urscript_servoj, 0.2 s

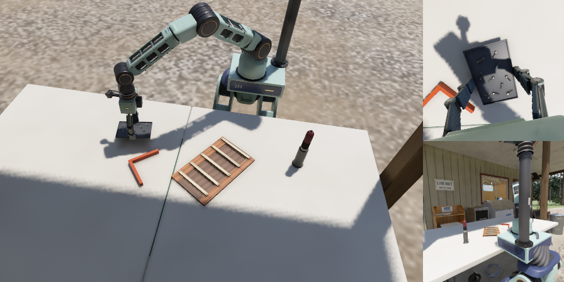R joints 42 51 -17 74 16 57 18, 411 -476 52, 1 0 -100, -98 -18 -1, 96. Torso joints 280. Base. Camera 1290 -49 1035, -66 -6 -75, -15 99 5
servoj([0.7285, 0.8910, -0.2883, 1.2926, 0.2738, 0.9945, 0.3209])
rq_move(78)
set_torso([0.280])
set_base([0.000, 0.000, 0.0000])

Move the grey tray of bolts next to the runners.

servoj([0.6475, 0.8039, -0.3212, 1.4606, 0.2955, 0.9266, 0.4563])
rq_move(95)
set_base([0.000, 0.000, -0.0001])
